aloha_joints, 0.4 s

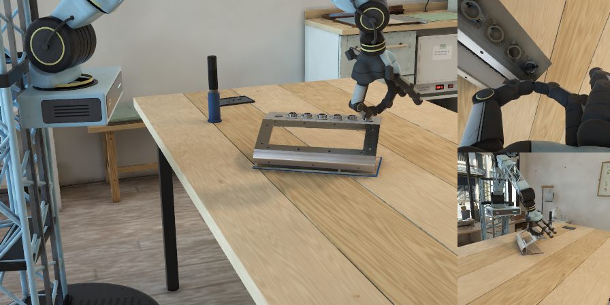R joints 18 45 17 87 6 41 -35, 849 -12 135, 15 26 -95, 89 38 24, 0, tips 0 -12 158, 30 110 168, 0 8 160, -30 110 168. Torso joints 464. Camera 408 -1680 579, 3 95 -31, 100 -4 -3
[0.314, 0.792, 0.303, 1.525, 0.103, 0.723, -0.609, 0.00, 0.000, -0.012, 0.158, 0.030, 0.110, 0.168, 0.000, 0.008, 0.160, -0.030, 0.110, 0.168, 0.464]

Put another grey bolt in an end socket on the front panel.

[0.315, 0.793, 0.304, 1.540, 0.103, 0.707, -0.611, 0.00, 0.000, -0.011, 0.157, 0.030, 0.110, 0.168, 0.000, 0.007, 0.159, -0.030, 0.110, 0.168, 0.464]
